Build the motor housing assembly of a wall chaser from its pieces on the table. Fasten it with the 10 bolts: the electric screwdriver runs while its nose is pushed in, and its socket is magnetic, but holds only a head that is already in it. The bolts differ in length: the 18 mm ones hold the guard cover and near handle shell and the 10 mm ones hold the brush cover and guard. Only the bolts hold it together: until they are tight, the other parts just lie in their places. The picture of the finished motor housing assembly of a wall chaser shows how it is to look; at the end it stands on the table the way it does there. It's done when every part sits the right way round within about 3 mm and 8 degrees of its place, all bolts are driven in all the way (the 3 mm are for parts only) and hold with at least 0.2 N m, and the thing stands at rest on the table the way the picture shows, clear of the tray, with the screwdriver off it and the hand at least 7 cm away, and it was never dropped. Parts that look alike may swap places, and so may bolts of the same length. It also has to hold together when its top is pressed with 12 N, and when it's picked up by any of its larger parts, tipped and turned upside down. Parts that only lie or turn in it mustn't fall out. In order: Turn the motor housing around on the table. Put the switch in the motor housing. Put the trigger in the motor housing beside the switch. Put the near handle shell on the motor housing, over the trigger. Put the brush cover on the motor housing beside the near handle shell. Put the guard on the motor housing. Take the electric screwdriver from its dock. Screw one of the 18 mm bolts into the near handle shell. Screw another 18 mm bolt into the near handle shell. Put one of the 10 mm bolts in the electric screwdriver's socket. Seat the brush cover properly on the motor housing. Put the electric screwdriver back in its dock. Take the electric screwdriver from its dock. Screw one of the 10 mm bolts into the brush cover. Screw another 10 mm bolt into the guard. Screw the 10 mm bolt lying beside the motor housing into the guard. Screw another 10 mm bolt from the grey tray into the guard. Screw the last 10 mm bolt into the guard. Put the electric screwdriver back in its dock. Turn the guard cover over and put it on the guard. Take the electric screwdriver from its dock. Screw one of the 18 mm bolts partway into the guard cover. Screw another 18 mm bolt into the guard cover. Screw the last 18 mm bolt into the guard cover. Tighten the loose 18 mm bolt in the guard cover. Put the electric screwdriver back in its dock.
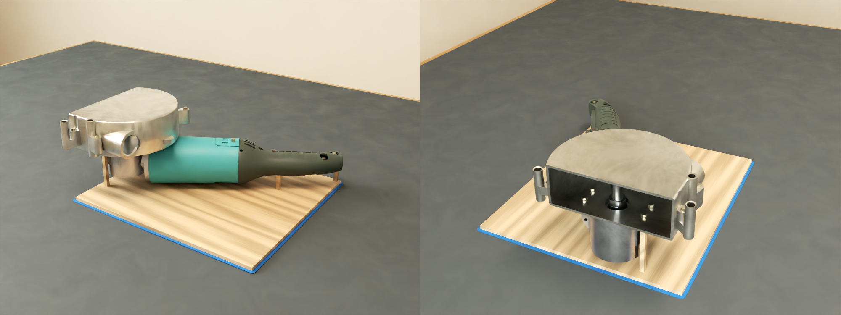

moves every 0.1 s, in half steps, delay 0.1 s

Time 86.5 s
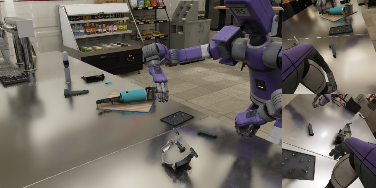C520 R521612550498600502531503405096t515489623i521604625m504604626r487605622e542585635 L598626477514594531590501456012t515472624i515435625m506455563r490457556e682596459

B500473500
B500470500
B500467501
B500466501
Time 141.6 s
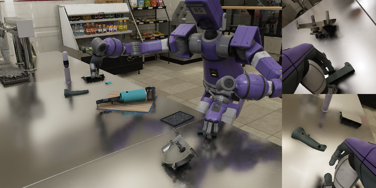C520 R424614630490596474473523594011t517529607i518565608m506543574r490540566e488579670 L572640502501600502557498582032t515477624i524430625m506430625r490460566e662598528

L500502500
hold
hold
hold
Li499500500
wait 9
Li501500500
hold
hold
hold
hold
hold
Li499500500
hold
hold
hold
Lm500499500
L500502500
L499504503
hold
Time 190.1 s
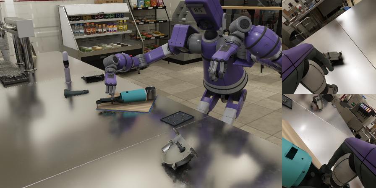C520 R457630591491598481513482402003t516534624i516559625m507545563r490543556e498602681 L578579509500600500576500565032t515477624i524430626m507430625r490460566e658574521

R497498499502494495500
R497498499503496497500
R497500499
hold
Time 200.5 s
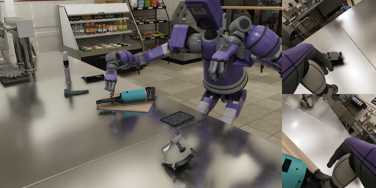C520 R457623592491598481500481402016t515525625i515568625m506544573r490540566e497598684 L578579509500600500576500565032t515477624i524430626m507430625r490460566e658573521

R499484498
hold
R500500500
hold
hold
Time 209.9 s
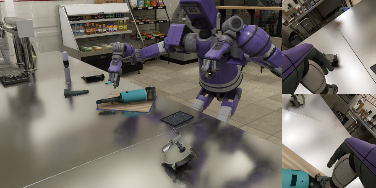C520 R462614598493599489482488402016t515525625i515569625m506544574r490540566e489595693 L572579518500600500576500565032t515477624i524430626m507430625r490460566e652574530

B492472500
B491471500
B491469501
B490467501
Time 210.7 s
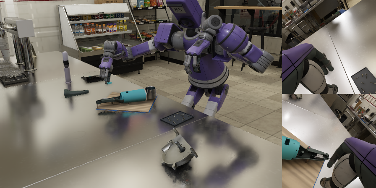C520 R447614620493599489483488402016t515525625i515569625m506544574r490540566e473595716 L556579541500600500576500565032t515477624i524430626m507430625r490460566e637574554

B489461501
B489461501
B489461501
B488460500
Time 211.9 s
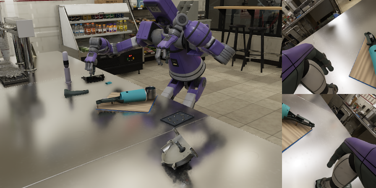C520 R417614663493599489483488402016t515525625i515569625m506544574r490540566e443595758 L527579584500600500576500565032t515477624i524430626m507430625r490460566e607574597

B491469501
B492471501
B492473500
B493475500
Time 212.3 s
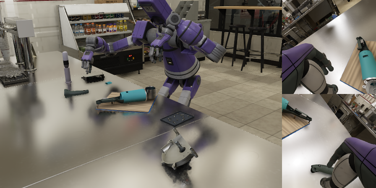C520 R409614674493599489483488402016t515525625i515569625m506544574r490540566e435595770 L519579596500600500575500566032t515477624i524430626m507430625r490460566e599574609

B494478500
B494480501
B495483500
B496485500
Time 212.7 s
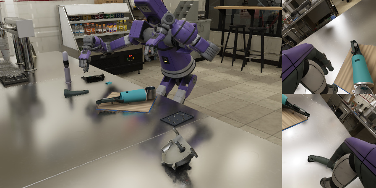C520 R403614683493599489483488402016t515525625i515569625m506544574r490540566e429595778 L513579605500600500575500566032t515477624i524430626m507430625r490460566e594574617

B496488500
B497491500
B498494500
B499496500
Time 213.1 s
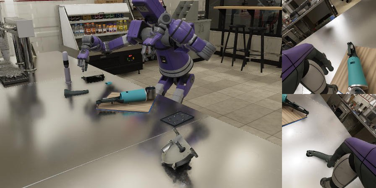C520 R400614688493599489483488402016t515525625i515569625m506544574r490540566e426595783 L510579609500600500575500566032t515477624i524430626m507430625r490460566e590574622

B500499499
B500500493
B500500483
B500500473
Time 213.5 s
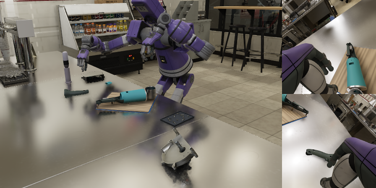C520 R399614689493599489483488402016t515525625i515569625m506544574r490540566e426595785 L508579610500600500576500565032t515477624i524430626m507430625r490460566e589573623

B500500465
B500500456
B500500449
B500500442
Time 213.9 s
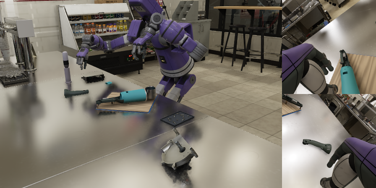C520 R394614705492599490473488405016t515525625i515569625m506544574r490540566e430595797 L495579615500600500582500557032t515477624i524430626m507430625r490460566e576574619

B500500435
B500500430
B500500428
B500500423
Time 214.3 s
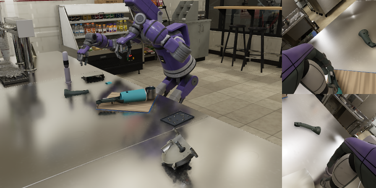C520 R389614734490599491455487412016t515525625i515569625m506544574r490540566e442595818 L471579627500600500592500540032t515477624i524430626m507430625r490460566e551573615

B500500422
B500500420
B500500418
B500500419
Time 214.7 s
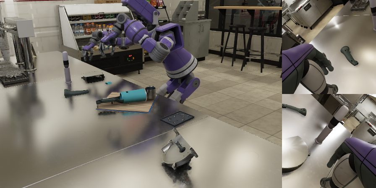C520 R391614772488599494435487425016t515525625i515569625m506544574r490540566e462595840 L445579648500600500598500517032t515477624i524430626m507430625r490460566e520573617

B500500422
B500500427
B500500430
B500500435
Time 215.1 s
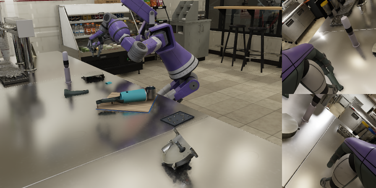C520 R403614811487599497418487444016t515525625i515569625m506544574r490540566e493595860 L423579677500600500600500491032t515477624i524430626m507430625r490460566e484573630

B500500440
B500500448
B500500456
B500500464
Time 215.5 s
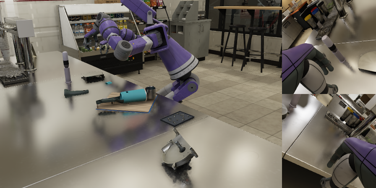C520 R415614833486599499410487458016t515525625i515569625m506544574r490540566e509595865 L414579698500600500597500475032t515477624i524430626m507430625r490460566e470573639

B500500472
B500500482
B500500492
hold
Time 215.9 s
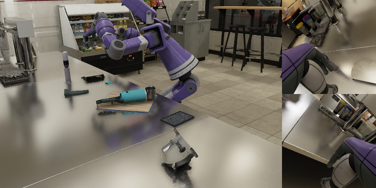C520 R423614844486599501407487466016t515525625i515569625m506544574r490540566e519595868 L410579709500600500594500467032t515477624i524430626m507430625r490460566e461573646

hold
hold
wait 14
L499502498500498500500t500502500i500498500m500498500
L493510488500486500500t500508500i500492500m500492500
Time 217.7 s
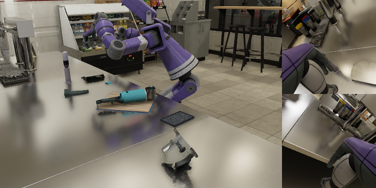C520 R424614844487599501407488466016t515525625i515569625m506544574r490540566e519595868 L410579710500600500594500467032t515477624i524429626m507430625r490460566e461574646

L483522472500474500500t500513500i500487500m500487500
L473534456500460500500t500517500i500484500m500484500
L467542444500448500500t500518500i500484500m500483500
L467548440500442500500i500489500
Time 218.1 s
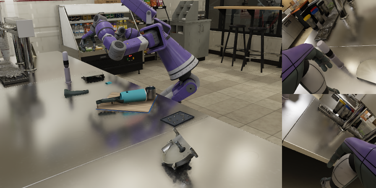C520 R424614844487599501407488466016t515525625i515569625m506544574r490540566e519595868 L406583704500600501599500485058t515489625i524416626m507416625r490460566e463575644

L468548437498440501500
L468552435498438501500
L467552438500438500500i500499499
L465554438500438500500
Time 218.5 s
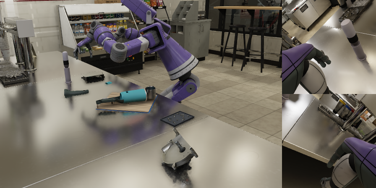C520 R424614844487599501407488466016t515525625i515569625m506544574r490540566e520595868 L399594690500600501596500529082t515502624i524405626m507405625r490460566e465578643

L463552441498440501500e490514512
L463550441498440501500
L463548439498438501500
L465548440498440501500
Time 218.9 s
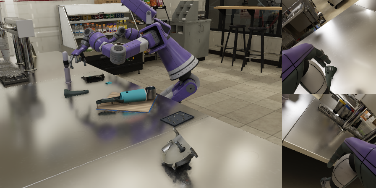C520 R424614844487599501407488466016t515525625i515569625m506544574r490540566e519595868 L392605677500600501572499569082t515502624i524405625m507405625r490460566e463581646

L466552442498440501500
L467552440498438501500
L467552438498438501500
L465550438501442502500e467502544
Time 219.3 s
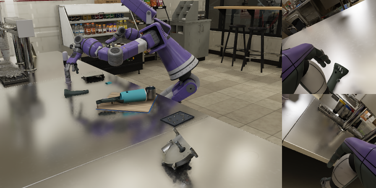C520 R424614844487599501407488466016t515525625i515569625m506544574r490540566e519595868 L384616663500600500533499594082t515502624i524405625m507405625r490460566e457586652

L465548440501444502500
L471540451498454501500
L479530467498466501500
L487516483499482503500
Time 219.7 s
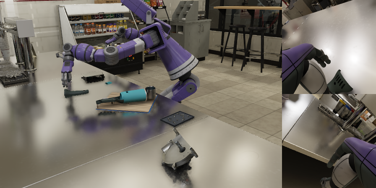C520 R424614844487599501407488466016t515525625i515569625m506544574r490540566e520595868 L378627650501600501493499600082t515502624i524405625m507405625r490460566e450585663

hold
hold
L501500502500500500500
hold
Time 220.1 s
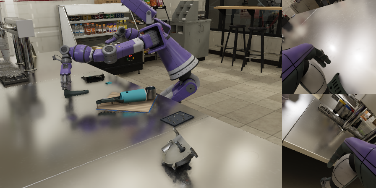C520 R424614844487599501407488466016t515525625i515569625m506544574r490540566e520595868 L376629648500600500485500599082t515502624i524405625m507405625r490460566e448585667

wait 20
L500502500
L499516498
L499532498
L497544499
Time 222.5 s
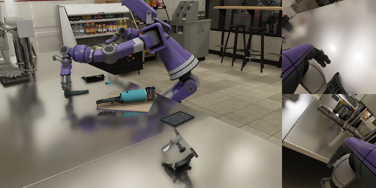C520 R424614844487599501407488466016t515525625i515569625m506544574r490540566e520595868 L376630648500600501485499599082t515502624i524405625m507405625r490460566e448585667

L499546498499498498500
L500534500
L501520502
L500512500
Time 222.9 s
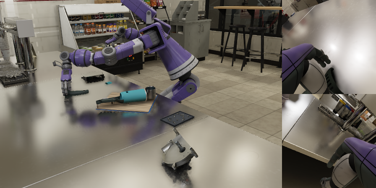C520 R424614844487599501407488466016t515525625i515569625m506544574r490540566e520595868 L376639648501600500484500599082t515502624i524405625m507405625r490460566e447588670

L500508500
hold
L501504502
Lm499500500
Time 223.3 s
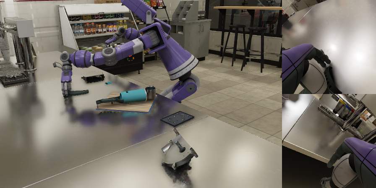C520 R424614844487599501407488466016t515525625i515569625m506544574r490540566e520595868 L376640648501600500484500599082t515502624i524405625m507405625r490460566e447589670

hold
hold
hold
hold
hold
hold
hold
Lm499501501
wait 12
Lm498501500
hold
hold
hold
hold
Lm500501500
L503504501
hold
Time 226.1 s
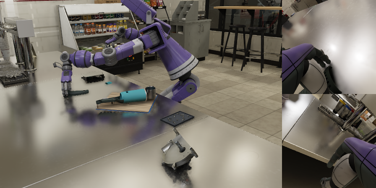C520 R424614844487599501407488466016t515525625i515569625m506544574r490540566e519595868 L376641648501600500484500599082t515502624i524405625m506404625r490460566e447589670

Lm500502501
Lt500499500i500503500m500503501
Lt500495500i500506501m500506501
Li500506500m500505500
Lt500496500i500505500m500505500
Lt500496500i500504500m500505500
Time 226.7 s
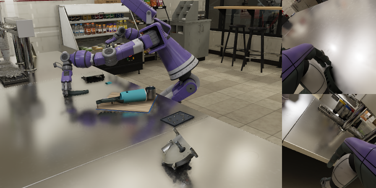C520 R424614844487599501407488466016t515525625i515569625m506544574r490540566e519595868 L376641648501600499484501599075t515498625i524410626m507405625r490460566e447589670

Li500505500m500505500
Lt500495500i500505500m500505500
Li500505500m500505500
Lt500495500i500505500m500505500
Lt500495500i500505500m500505500
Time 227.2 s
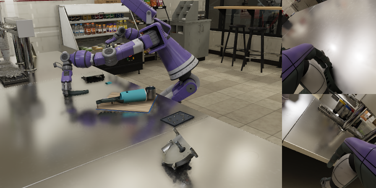C520 R424614844487599501407488466016t515525625i515569625m506544574r490540566e520595868 L376641648500600500484500599068t515495624i524415625m507409625r490460566e447589670

Lt500499500i500505500m500505500
Li500501500m500505500
Lm500505500
Lm500505500
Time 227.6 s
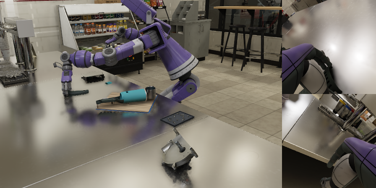C520 R424614844487599501407488466016t515525625i515569625m506544574r490540566e519595868 L376641648500600500484500599064t515494624i524416625m507414625r490460566e447589670

Lm500505500
Lm500505500
Lm500505500
hold
Lm500505500
hold
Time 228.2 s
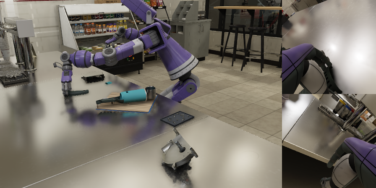C520 R424614844487599501407488466016t515525625i515569625m506544574r490540566e519595868 L376641648501600500484501599061t515494624i524416625m507421625r490460566e447589670

hold
Lm500505500
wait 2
Lt500492500i499504500m499503499
Lt501483500i499508500m499507499r500500497
Lt501476498i499511499m499511498
L501504502i499512499r500500497
Lt501478497i499513499m500512497r500500497
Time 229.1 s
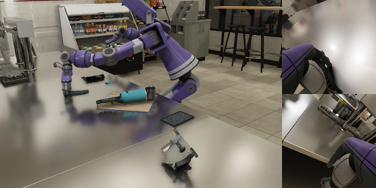C520 R424614844487599501407488466016t515525625i515569625m506544574r490540566e520595868 L376640648500600500484500599057t515491625i523417625m506422625r490460563e447589670

hold
Lr500500497
Lr500499497
hold
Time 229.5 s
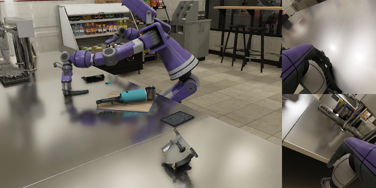C520 R424614844487599501407488466016t515525625i515569625m506544574r490540566e519595868 L376641648500600500484500599057t515491624i523417625m506422625r490460560e448589670

Lr500499498
Lr500499498
hold
Lr500499499
Lr500499499
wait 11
Lm500511498
hold
hold
hold
hold
hold
hold
hold
hold
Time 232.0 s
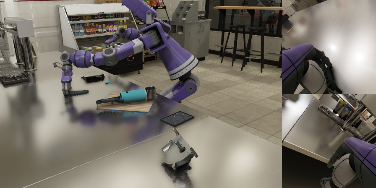C520 R424614844487599501407488466016t515525625i515569625m506544574r490540566e519595868 L376641648500600500484500599057t515491624i524417625m506422625r490457556e448589670

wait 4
L500500500
L501490502
L503474501
L499454498
L499438498
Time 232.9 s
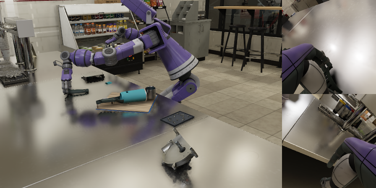C520 R424614844487599501407488466016t515525625i515569625m506544574r490540566e519595868 L376635648500600500484500599057t515491624i523417625m506422625r490457556e448587668

L500426500
L502424499
L499436498e497466491
L499456498
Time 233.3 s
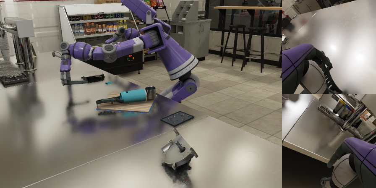C520 R424614844487599501407488466016t515525625i515569625m506544574r490540566e519595868 L376621648500600500484500599057t515491624i523417625m506422625r490457556e447583667

L500480500
hold
hold
L500500500
hold
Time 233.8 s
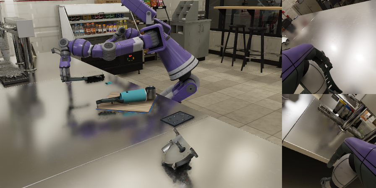C520 R424614844487599501407488466016t515525625i515569625m506544574r490540566e519596868 L376617648501600500484500599057t515491624i523417625m506422625r490457556e447579666

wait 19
B499501500
B496504500
B493507500
B490511500
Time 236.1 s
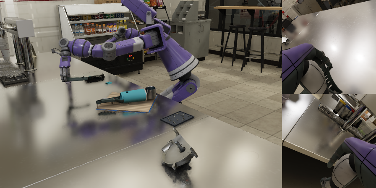C520 R424614843487599501407488466016t515525625i515569625m506544574r490540566e520596868 L377617647501600500484500599057t515491624i523417625m506422625r490457556e447579665

B486514500
B483517501
B480520501
B478523500
